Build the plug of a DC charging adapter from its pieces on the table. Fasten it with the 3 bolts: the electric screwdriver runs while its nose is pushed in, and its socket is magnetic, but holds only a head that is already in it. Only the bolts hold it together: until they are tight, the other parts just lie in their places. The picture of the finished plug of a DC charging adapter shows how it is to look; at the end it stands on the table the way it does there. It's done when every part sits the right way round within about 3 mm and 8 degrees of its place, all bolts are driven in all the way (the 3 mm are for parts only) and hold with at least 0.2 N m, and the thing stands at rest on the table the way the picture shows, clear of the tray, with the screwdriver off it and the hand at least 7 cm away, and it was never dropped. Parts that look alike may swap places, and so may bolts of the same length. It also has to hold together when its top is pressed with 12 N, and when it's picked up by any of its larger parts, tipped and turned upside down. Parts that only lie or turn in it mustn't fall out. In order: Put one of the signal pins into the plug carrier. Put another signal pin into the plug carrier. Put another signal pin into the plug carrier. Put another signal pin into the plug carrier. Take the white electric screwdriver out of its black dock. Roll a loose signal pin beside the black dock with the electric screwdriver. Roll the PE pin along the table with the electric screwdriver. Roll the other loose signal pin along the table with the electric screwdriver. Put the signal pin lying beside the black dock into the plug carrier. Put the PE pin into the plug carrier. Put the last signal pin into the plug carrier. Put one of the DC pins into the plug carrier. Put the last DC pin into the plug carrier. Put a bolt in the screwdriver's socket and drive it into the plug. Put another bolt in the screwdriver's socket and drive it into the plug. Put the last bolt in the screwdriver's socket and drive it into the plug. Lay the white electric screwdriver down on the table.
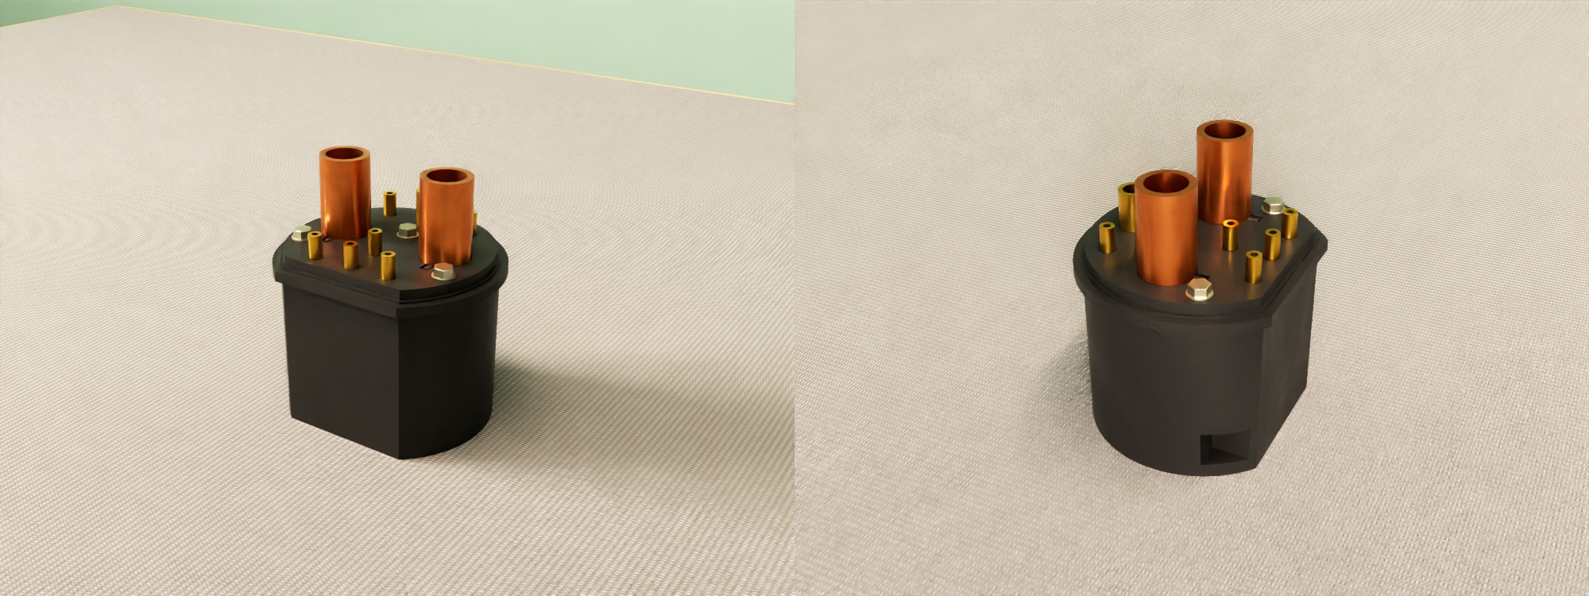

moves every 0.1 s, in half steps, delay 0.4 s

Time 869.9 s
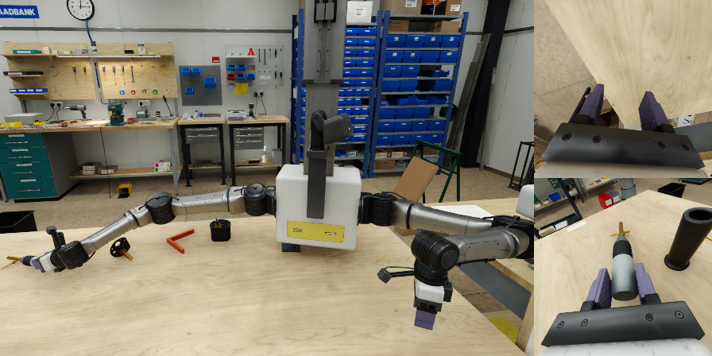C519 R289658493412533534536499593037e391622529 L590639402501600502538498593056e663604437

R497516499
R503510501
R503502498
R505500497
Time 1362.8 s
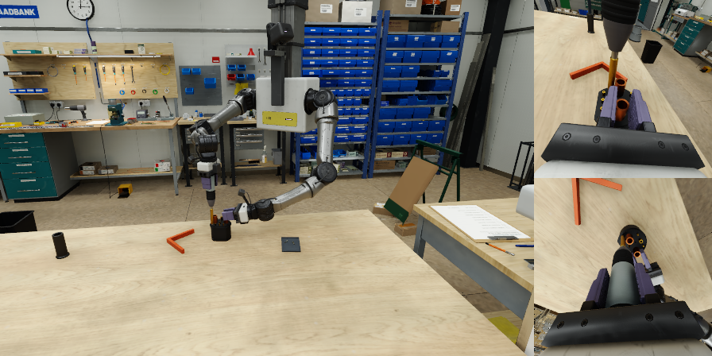C519 R436610555500600501538499593037e414565634 L448644559403517514514499599020e560609590

hold
hold
hold
hold
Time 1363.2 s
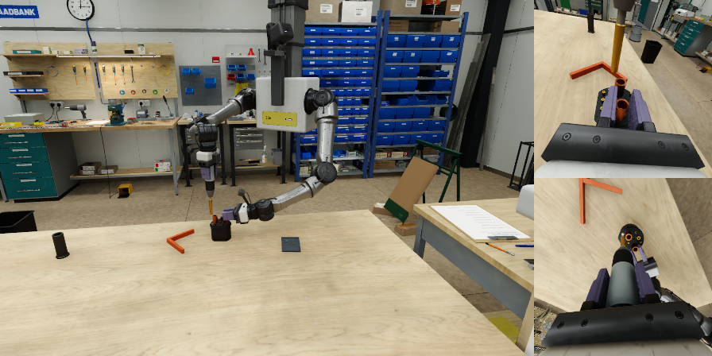C519 R436599555499600501538499593037e413560633 L448644559403518514514499599020e560608590

hold
hold
hold
hold
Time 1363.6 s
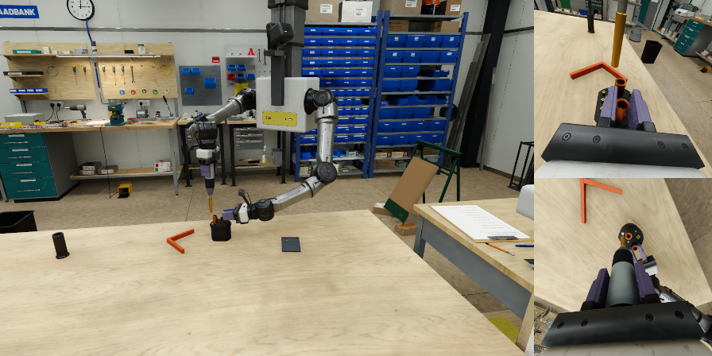C519 R436597555499600501538499593037e413560633 L448644559403517514514499599020e560608590

hold
hold
L500500500500500500514
L500500500500500500510
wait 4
R499496498
hold
hold
hold
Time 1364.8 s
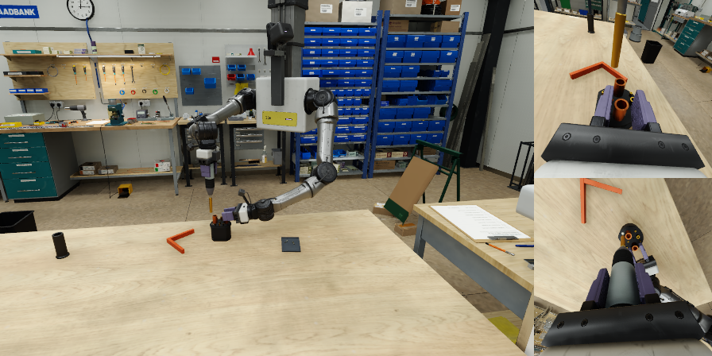C519 R436597555500600501538499593037e413560633 L448644559403517514514499599030e560609590

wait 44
L506498499
L517494497
L534484495
L549466493500500500503
L560450492500504496500
L562442493498510488500
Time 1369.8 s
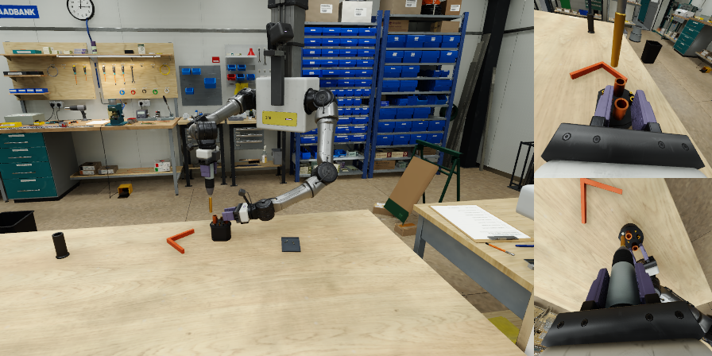C519 R436597555499600501538499593037e413560633 L449644559403517514514499599030e561609590

L558444488495514480500
L549452489495520475495e551412423
L544458489494522473500
L542460488493522472500
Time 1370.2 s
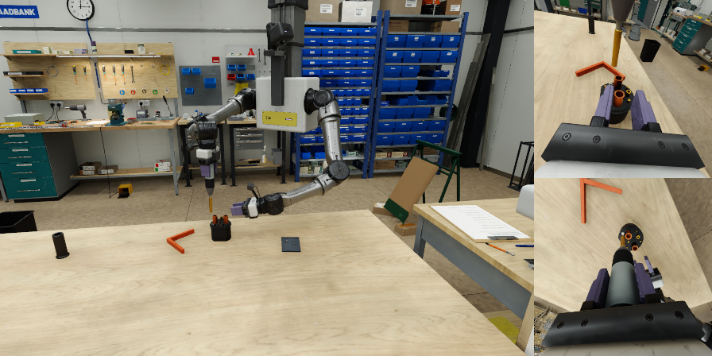C519 R436597555500600501538499593037e413560633 L460636558403520516516498599031e573606586

L542462488491522471505
L542462488490522469500
L542462488489522472500
L542466488489522472500
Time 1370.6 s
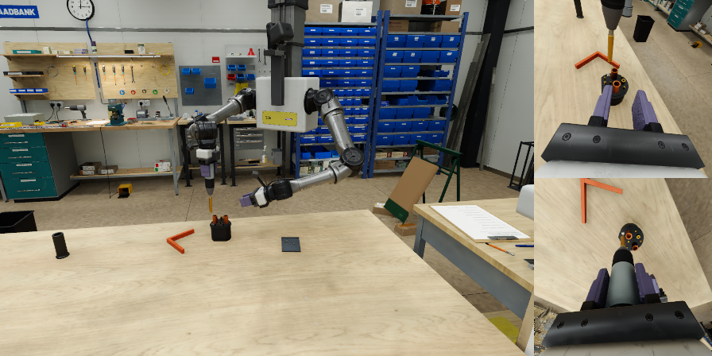C519 R436597555499600501538499593037e413560633 L471625556412538527529499596033e585588571

L542474488487522473500
L542478488485522474500
L543486487484522472500
L543494487485522474500
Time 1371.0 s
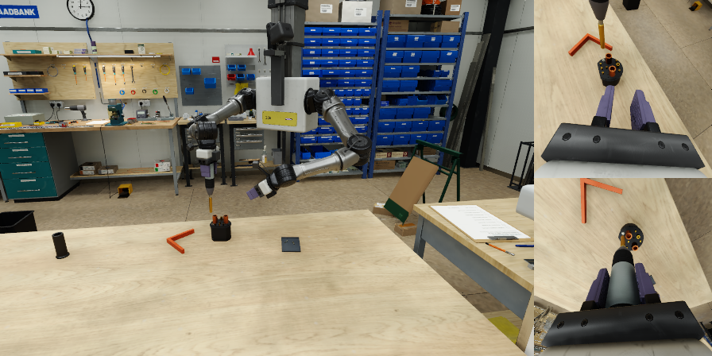C519 R436597555499600501538499593037e413560633 L480617553427558536544499590028e589573561

L543502487484522475500
L543512487482522476500
L543522487480522477500
L542532486481522478500
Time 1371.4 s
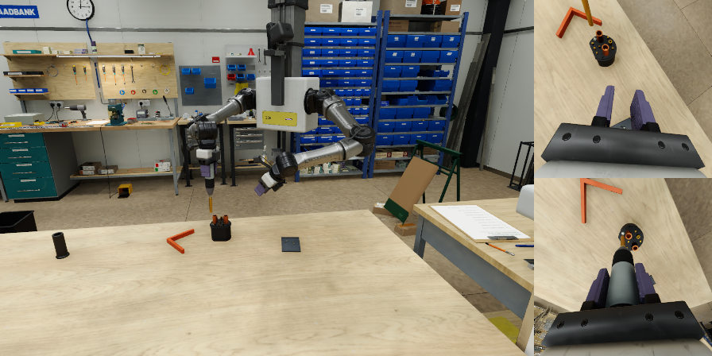C519 R436597555500600501538499593037e413560633 L489613550447575539557498582028e590562557

L542542486479522479500
L541554484478522480500
L541564484478520480500
L542570486478520480500
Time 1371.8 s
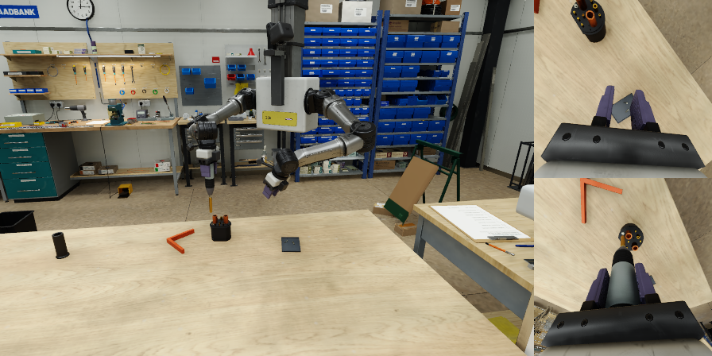C519 R436597555499600501538499593037e413560633 L499617548467588535569498572028e590558556

L544572485476522481500e494508501
L541570484474522482500
L538568481473520485500
L539572483474520487500
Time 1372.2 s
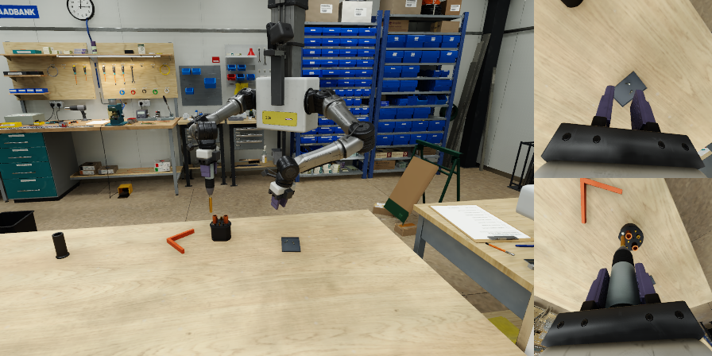C519 R436597555499600501538499593037e413560633 L508629544485596523580498560028e590558555

L539572483474520487500
L536566487474520487500
L528552489479516491500
L519536494485512494500
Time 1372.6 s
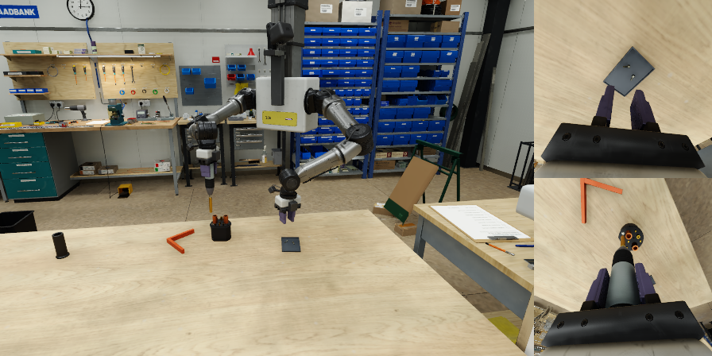C519 R436597555499600501538499593037e413560633 L517644540499600506588498547028e588561556

L511518496492506498500
hold
hold
hold
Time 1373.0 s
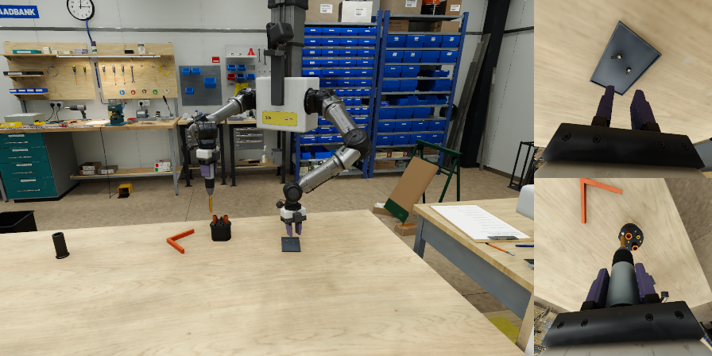C519 R436597555499600501538499593037e413560633 L524657538507599489593498535028e587566558

L499500498
hold
hold
hold
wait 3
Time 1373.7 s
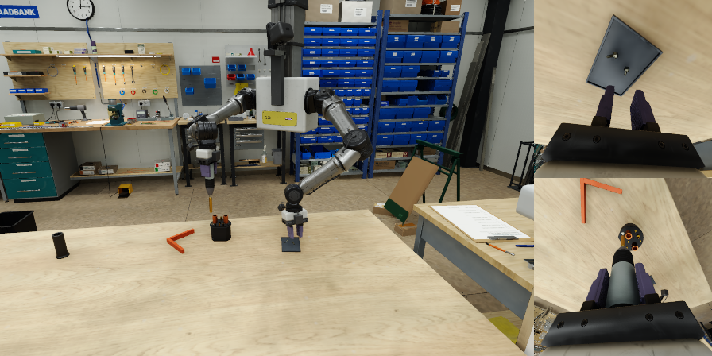C519 R436597555499600501538499593037e413560633 L525659537507599486594498534028e588567558

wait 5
L500500500500500500484
L500508500
L500518500500502500500
L499526498
L499530498498502501500
L497528499
L498520501
L499510498
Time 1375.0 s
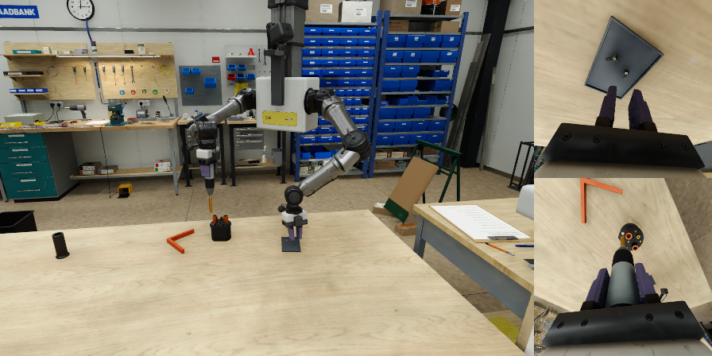C519 R436597555499600501538499593037e413560633 L525661537507599486594498533018e587568558

hold
hold
hold
hold
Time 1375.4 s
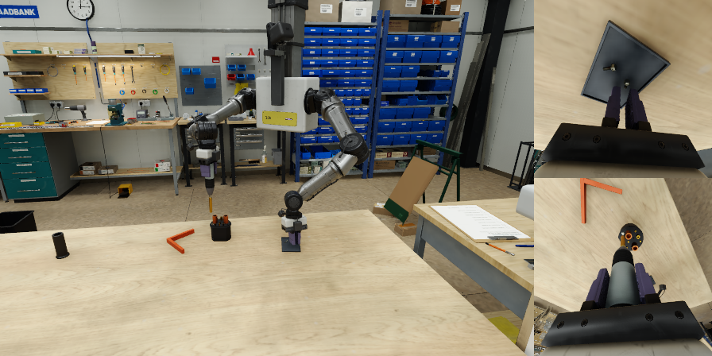C519 R436597555499600501538499593037e413560633 L525666537507599486595498533012e585571559

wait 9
L500500500500500500504
hold
L498504501499498498500
L497506499
L496508500500496500497
L497508499
L498508501
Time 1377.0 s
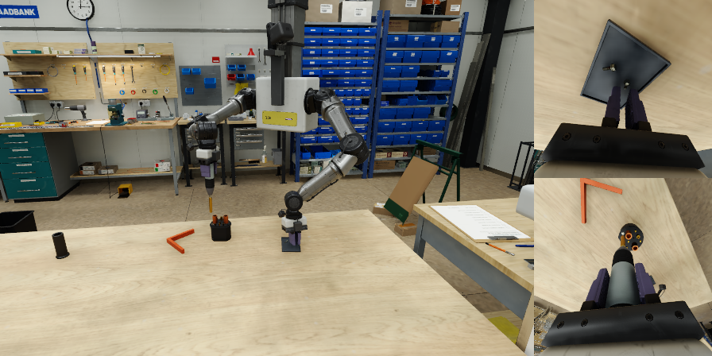C519 R436597555499600501538499593037e413560633 L525667537507599486595498533012e585571560

hold
L500502500
hold
hold
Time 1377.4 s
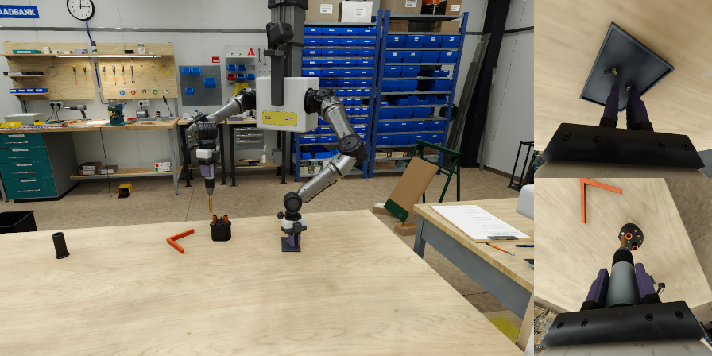C519 R436597555499600501538499593037e413560633 L524668537508599485594498535013e583572560

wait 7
L499500498500500500487
hold
hold
hold
hold
hold
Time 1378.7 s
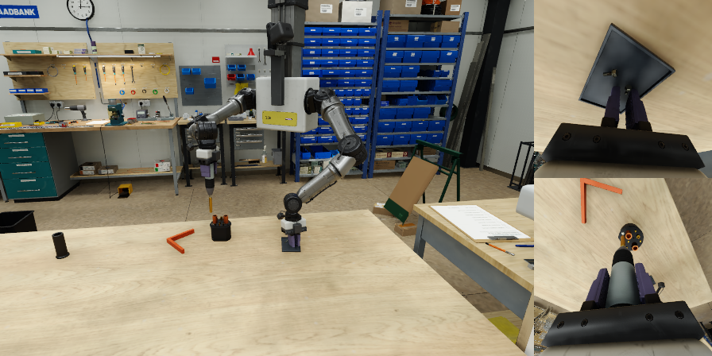C519 R436597555499600501538499593037e413560633 L524669537508599485594498535013e583573560

hold
hold
hold
hold
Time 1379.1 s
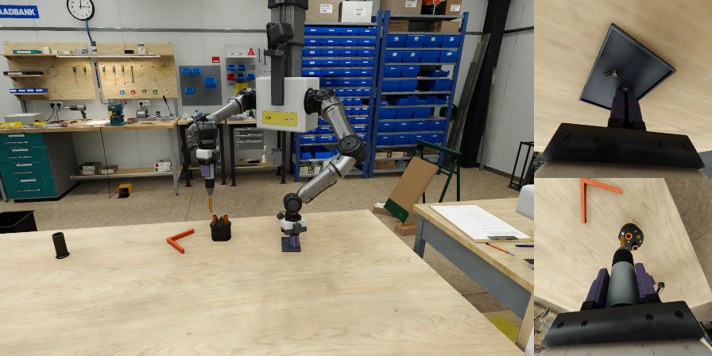C519 R436597555500600501538499593037e413560633 L524669537508599486594498535002e583573560

hold
hold
hold
hold
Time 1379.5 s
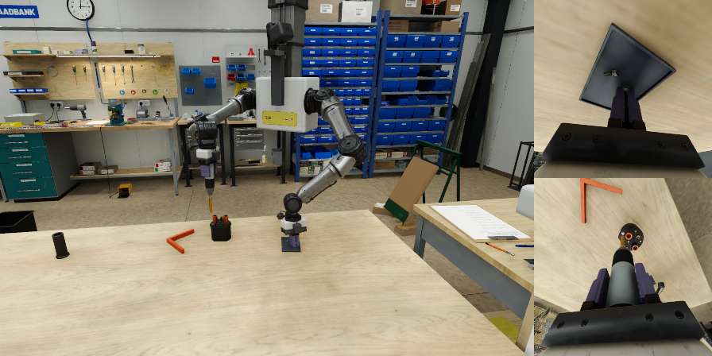C519 R436597555499600501538499593037e413560633 L524669537508599486594498535002e583573560

hold
hold
hold
hold
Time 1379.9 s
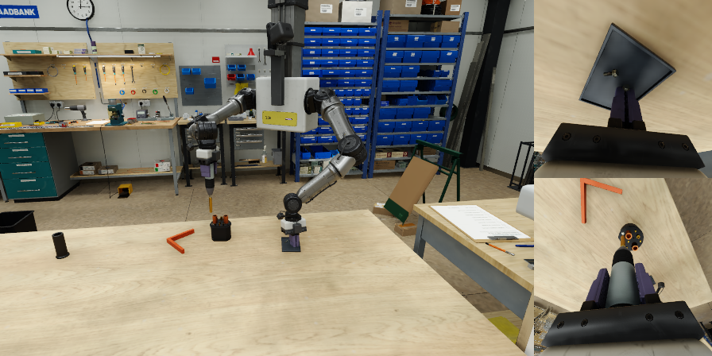C519 R436597555499600501538499593037e413560633 L524669537508599486594498535002e583573560

hold
hold
hold
L500492500
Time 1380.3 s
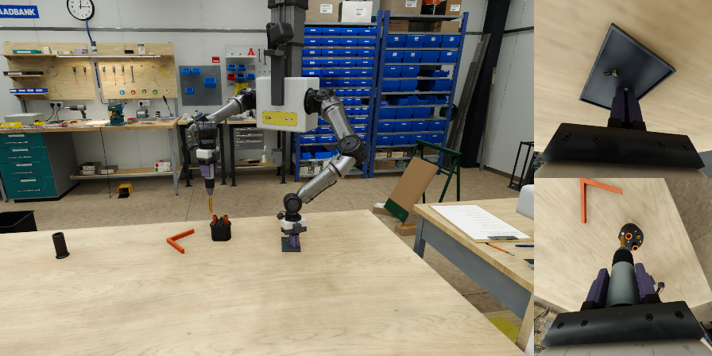C519 R436597555499600501538499593037e413560633 L524669537508599486594498535003e583573560

L500480500
L495460503503498501500
L489442509508496502500
L478444519517494506500
L465462531526490510500e498482492
L454476537530488513500
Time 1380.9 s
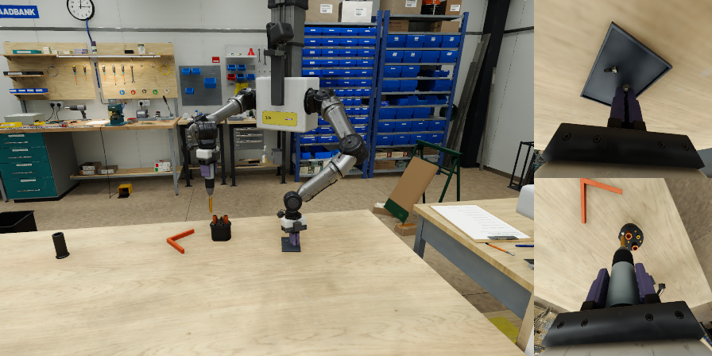C519 R436597555500600501538499593037e413560633 L524666537508599486594498535003e584572560

L452482538531488515500
L457482538531488515500
L457482538532488516500
L456484536530488517500
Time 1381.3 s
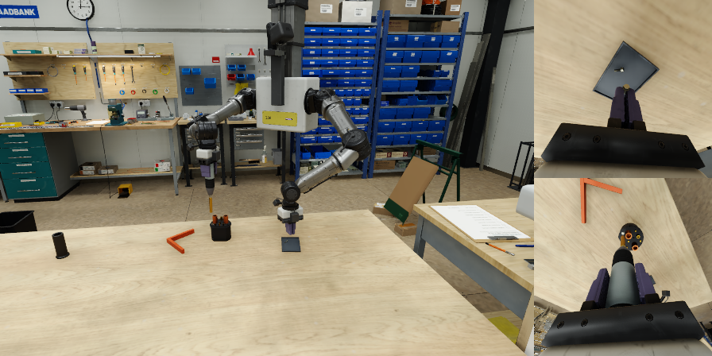C519 R436597555500600501538499593037e413560633 L519656543502600500592498540003e586567558

L453486535530488517500
L453488535529488518500
L452490534529488518500
R505494504500496500500 L454492533529488518500
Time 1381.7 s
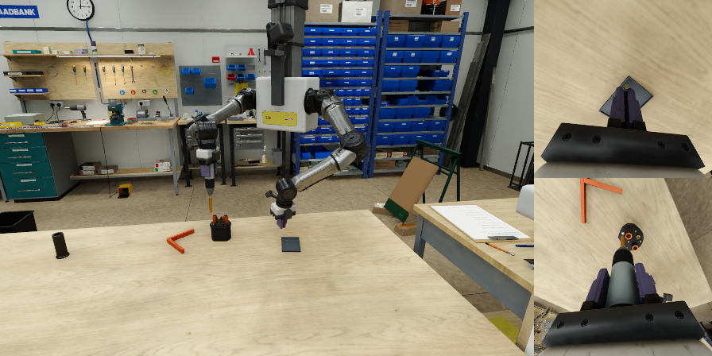C519 R436597555500600501538499593037e413560633 L509652551490597524588497548003e584568558

R515492510500492500500 L455494534527488519500
R532486521500486500500 L455496534527488519500
R552480535500480500500 L454498533528486521500
R564478545500474500500 L452502534526486522500
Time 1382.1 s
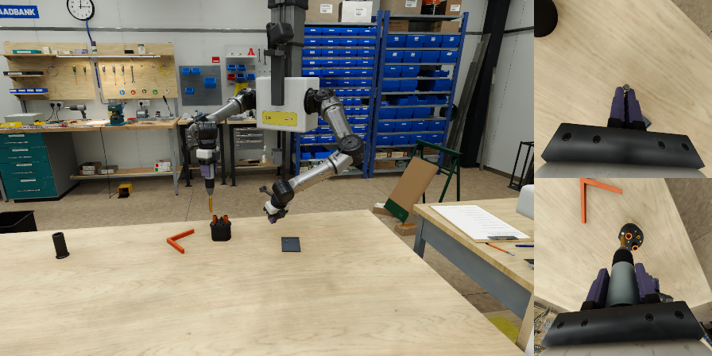C519 R436597555499600501537499593037e413560633 L499650559475587542583497555003e582573560

R570482548500468500500e489486504 L453506535524488523500
R577490551502466499500e489480501 L453506535524488523500
R578496553502466499500e496486497 L452506534524486523500
R575504552500468500500e499486494 L453506531524488523500
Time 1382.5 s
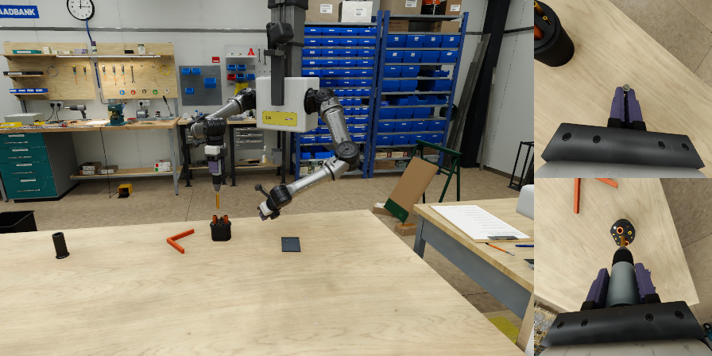C519 R445594561499600501526499597037e412560634 L489649566458572556578497562003e579580563

R568508547500472500500 L458504528522488522500
R549508534500478500500 L464502522518490520500
R533508523500486500500 L477502515512492514500
R518504511500492500500 L488502507507496508500
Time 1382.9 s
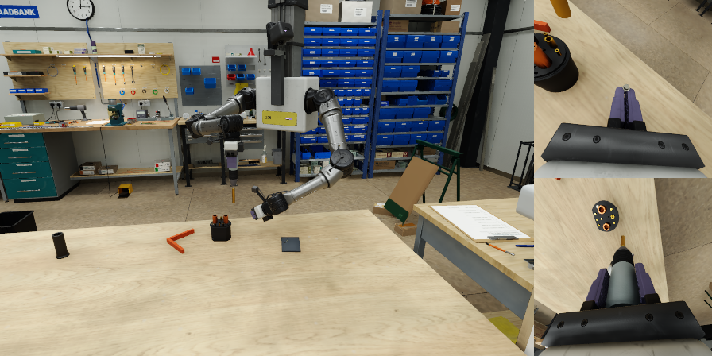C519 R461593572499600501501499600037e410559635 L479651574442552563573497569003e575590570

hold
R502496499
hold
L500500500
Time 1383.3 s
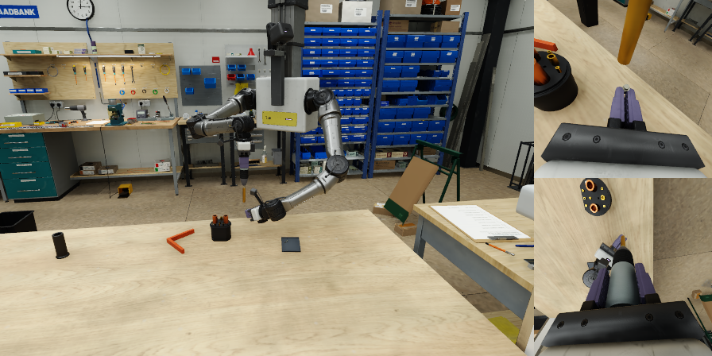C519 R471595579498600501487499599037e411559634 L473652579433536564568498573003e572598577

hold
hold
hold
hold
hold
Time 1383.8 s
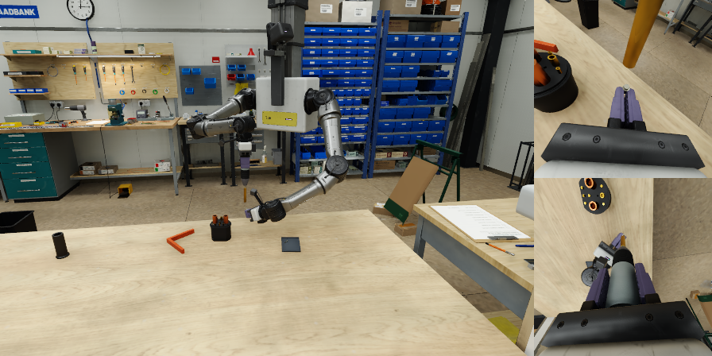C519 R472595579499600501486499599037e411559634 L472652578432536564568498573003e571598577

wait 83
R500502500
R500512500501500497500
R500522500
R501526502501500497500
R501522502501500497500
R502516499
R501510497 L500498500
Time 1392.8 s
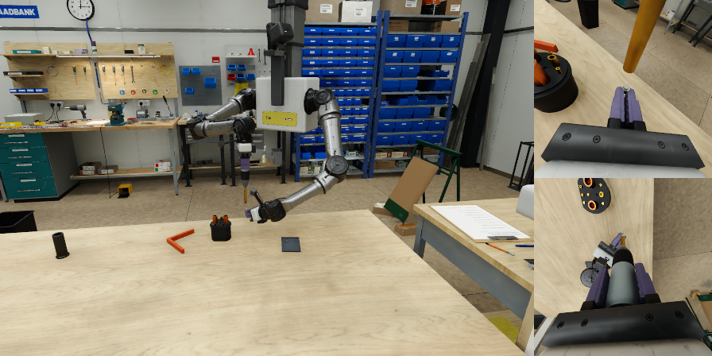C519 R472597579500600501486499599037e411560634 L472652578432536564568498573003e571598577

hold
hold
hold
hold
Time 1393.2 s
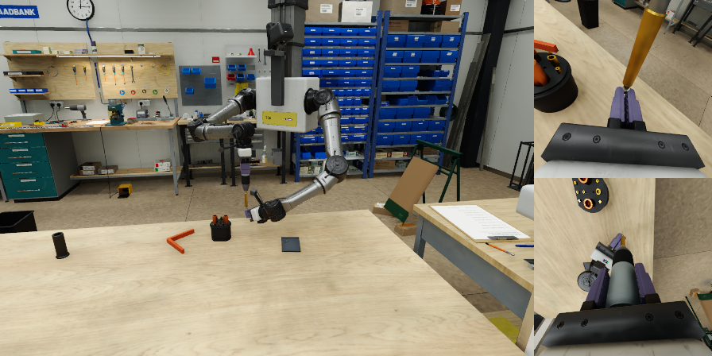C519 R472602579501600501486499599037e412563635 L472652579432536564568498573003e571598577

hold
hold
R499500498
R499502498
R500504500
R500502500
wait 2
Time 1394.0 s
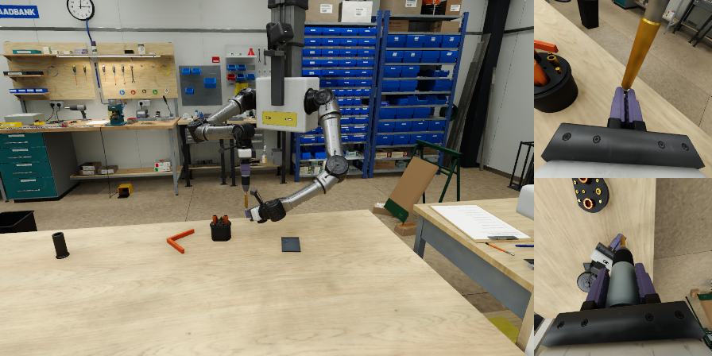C519 R472603579501600501486499599037e412563636 L473651579432536564568498573003e572598577

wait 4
R500500500500496500500
R500500500500492500500
R500500500500486500500
R500500500500480500500
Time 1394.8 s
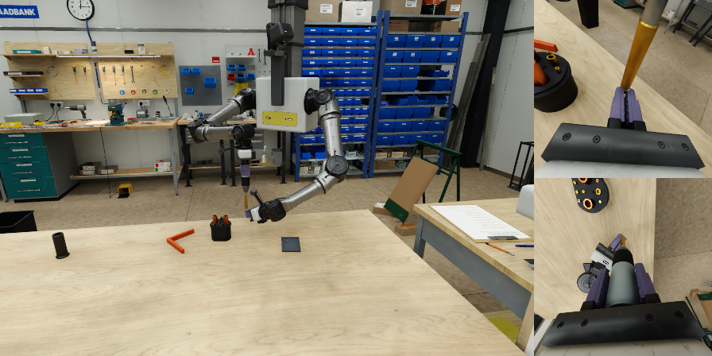C519 R472603579501600501486499599037e412564636 L473652579432536564568498573003e572598577

R499500498500478500500
R499500498500476500500
R500500500500476500500e498488497
R500498500500476500500
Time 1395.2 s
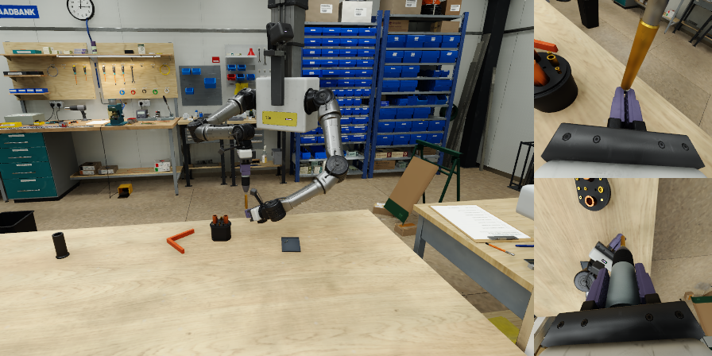C519 R472603579501600501478499598037e412563636 L472652579432536564568498573003e572598577

R500498500500476500500
R500500500500478500500
R500500500500482500500
R499500498500486500500
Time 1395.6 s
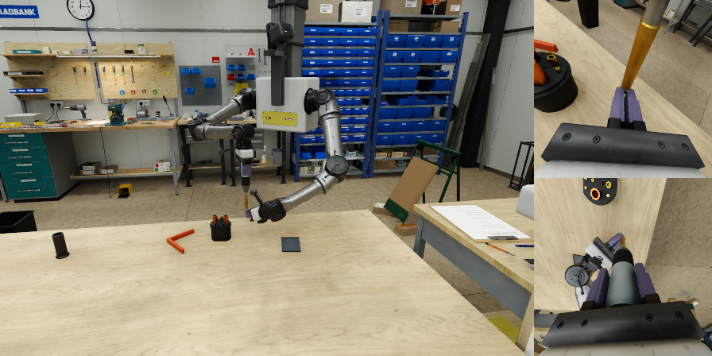C519 R472603579501600502461499592037e411562635 L472652579432536564568498573003e572598577

R499500498500492500500
hold
hold
hold
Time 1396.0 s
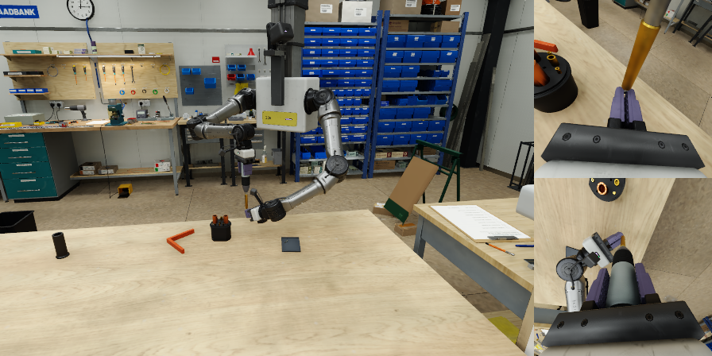C519 R472603579501600502448499585037e411560635 L472652579432536564568498573003e571598577

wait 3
R500500500498494501500
R500500500498488501500
R500500500500484500500
R499500498500480500500
R499498498500476500500
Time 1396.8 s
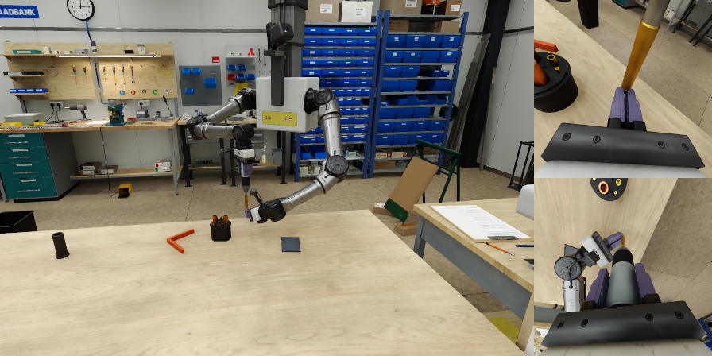C519 R472603579501600502446499584037e411560635 L472652579432536564568498573003e571598577

R500498500500476500500
R500500500500478500500
R500500500500476500500
R500498500500476500500
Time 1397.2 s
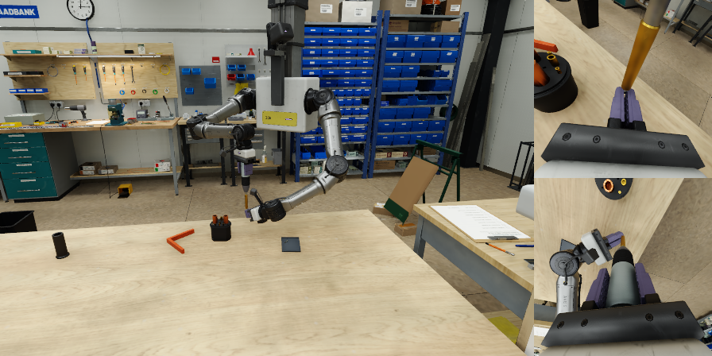C519 R472603580500600502436499577037e411560635 L472652579432536564568498573003e571598577

R500498500500478500500 L499498498
R500498500500484500500
R500498500501488502500
hold
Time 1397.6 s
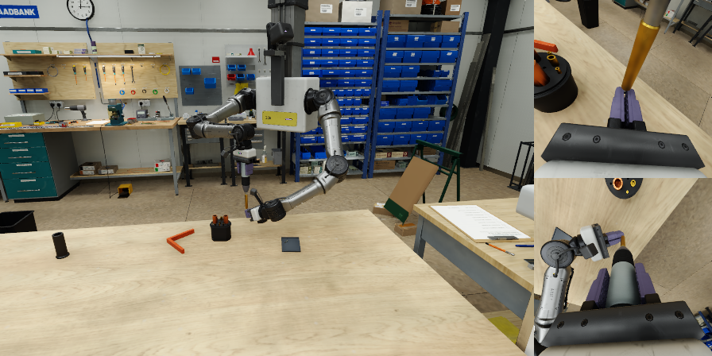C519 R472603580500600502423499564037e411559634 L472652579432536564568498573003e572598577

R501498497500498500500
R499498498
hold
hold
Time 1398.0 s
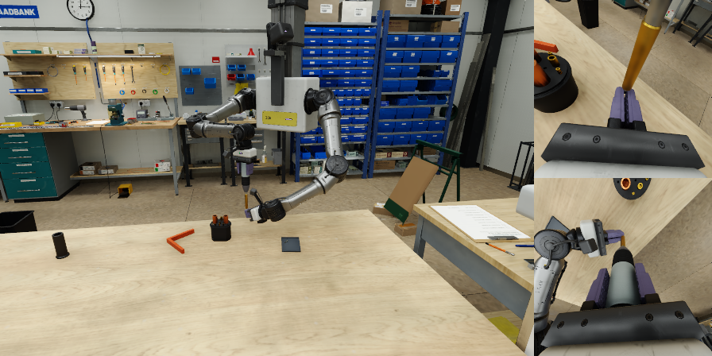C519 R472603580499600502416498554037e411558634 L472651578432536564568498573003e571598577

hold
R500498500500498500500
R500498500500492500500
R500498500500486500500
R500498500500482500500
